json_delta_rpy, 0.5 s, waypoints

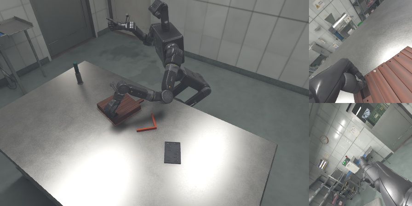R 470 -383 312, 94 34 3, 34 -94 0, 0, tips 54 100 78, 23 46 56, 5 44 53, -12 42 46, -29 43 47. L 575 467 56, 0 0 -100, -90 -44 0, 0, tips 17 -34 125, 17 -49 125, 7 -45 70, -10 -42 62, -21 -41 56. Base. Camera 575 1463 1059, -21 -70 -68, -96 28 1

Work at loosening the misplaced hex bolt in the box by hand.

{"right": {"position": {"x": 0.4, "y": 1.0, "z": 0.1}, "rotation": {"roll": -0.1, "pitch": 0.4, "yaw": -0.5}, "thumb": {"thumb_x": 0.0, "thumb_y": 0.1, "thumb_z": 0.0}, "index": {"index_x": 0.4, "index_y": 1.6, "index_z": -0.9}, "middle": {"middle_x": 0.0, "middle_y": 1.7, "middle_z": 0.0}, "ring": {"ring_x": -0.1, "ring_y": 1.2, "ring_z": -0.9}, "little": {"little_x": 0.0, "little_y": 0.3, "little_z": -0.2}}, "left": {"position": {"x": -0.2, "y": 3.1, "z": -1.8}, "rotation": {"roll": 0.2, "pitch": 0.2, "yaw": 0.2}, "thumb": {"thumb_x": -9.6, "thumb_y": -7.3, "thumb_z": 0.0}, "index": {"index_x": 8.0, "index_y": -1.4, "index_z": 0.8}, "middle": {"middle_x": 0.0, "middle_y": 0.0, "middle_z": -0.8}, "ring": {"ring_x": -0.1, "ring_y": -0.1, "ring_z": -0.5}, "little": {"little_x": 0.3, "little_y": 0.0, "little_z": -0.4}}, "base": {"forward": 0.0, "left": 0.1, "turn_left": 0.0}}
